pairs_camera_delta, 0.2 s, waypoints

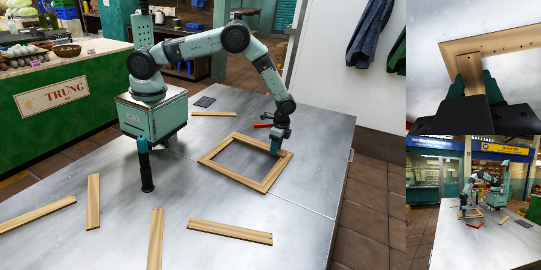R 324 65 1075, -2 85 53, -60 41 -69, 38. Camera 649, 2 -85 -53

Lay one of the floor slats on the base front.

position x=+0 y=+0 z=+1 rotation rx=+0.2 ry=+0.1 rz=+0.4 grip=+8
